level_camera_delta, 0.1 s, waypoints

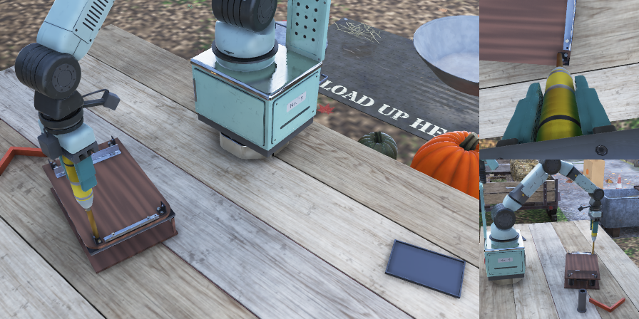R -297 627 676, 0 100 0, 75 0 -66, 36. Camera 871, -1 66 75, 100 1 0

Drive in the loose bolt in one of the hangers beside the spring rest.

R500504500499500501466
